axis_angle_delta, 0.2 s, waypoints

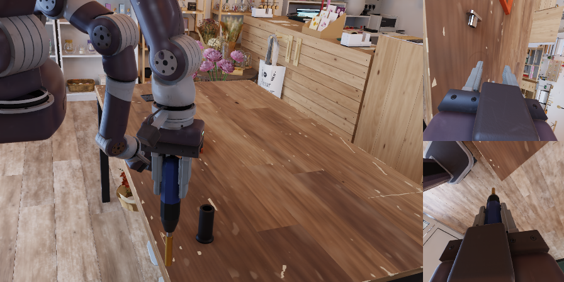R 300 -404 1071, 0 0 -100, 86 -50 0, 33. L 419 72 869, 74 40 -55, 62 -8 78, 46. Base. Camera 121 -975 1426, 36 84 -40, 93 -37 7

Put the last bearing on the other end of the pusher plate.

right position: 0.0 0.0 0.1; rotation: -0.78 -0.59 -0.20 0.2; gripper: 2.2
left position: 0.5 1.1 -0.3; rotation: -0.46 -0.50 0.73 19.9
base: 0.0 0.0 0.0
